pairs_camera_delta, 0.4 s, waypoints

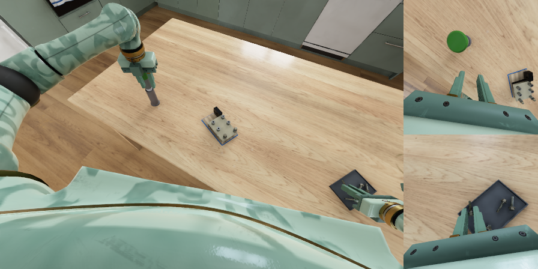R 543 199 535, 2 -19 98, 100 4 -1, 13. L -210 -196 568, 0 46 89, 100 0 0, 29. Base. Camera 606, 0 -46 -89

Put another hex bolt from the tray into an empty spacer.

R: position x=-30 y=-23 z=-12 rotation rx=-5.7 ry=+1.1 rz=+3.7 grip=-10 | L: position x=+0 y=+0 z=+0 | base forward=+0 left=+0 turn_left=+0.0
